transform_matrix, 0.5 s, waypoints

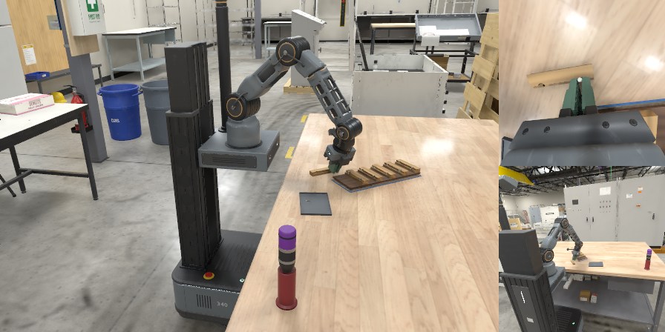R 438 -96 26, -24 32 -92, 80 59 0, 6. Base. Camera 471 -1516 616, -23 89 -38, 97 24 -3
matrix: -0.545 0.805 -0.235 0.438 0.738 0.593 0.322 -0.096 0.399 0.002 -0.917 0.026; gripper: 0.006
base: 0.000 0.000 0.000

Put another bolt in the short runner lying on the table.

matrix: -0.548 0.804 -0.231 0.438 0.739 0.595 0.316 -0.097 0.392 0.003 -0.920 0.024; gripper: 0.020
base: 0.000 0.000 0.001
